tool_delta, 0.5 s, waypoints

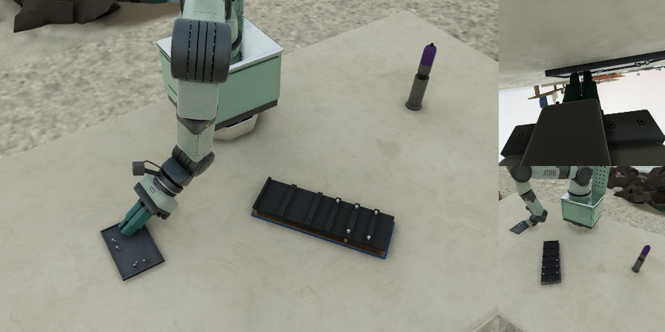R -284 877 656, -68 55 -48, 57 0 -82, 7. Camera 898, -1 72 69, 100 1 0

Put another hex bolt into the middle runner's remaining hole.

R493504488500500500493
